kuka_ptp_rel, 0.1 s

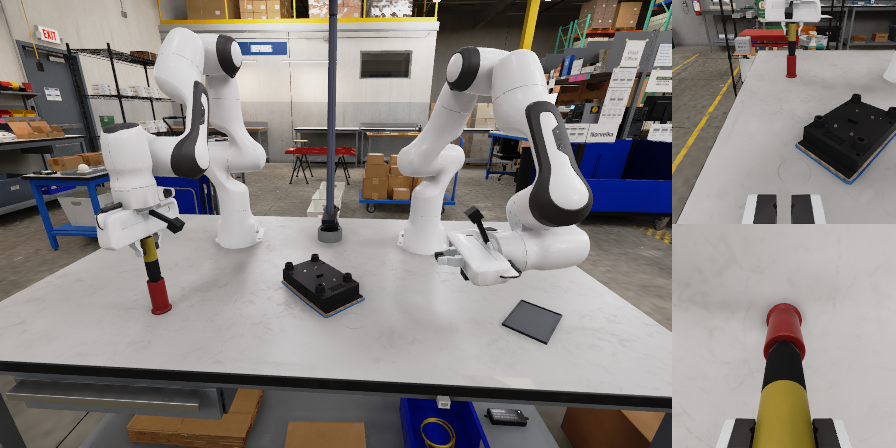R joints 13 -1 -19 146 0 35 -86, 513 -402 176, 0 1 -100, 98 -17 0, 30. L joints -27 24 12 127 70 87 29, 546 289 190, 0 -99 -13, -100 0 0, 8. Camera 1169 94 487, -94 -6 -34, -6 100 1

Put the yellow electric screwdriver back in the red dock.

R: PTP_REL {A1 0.02, A2 0.16, A3 0.02, A4 -0.04, A5 0.10, A6 -0.11, A7 -0.04}
R: GRIP(0.7)
L: GRIP(8.9)
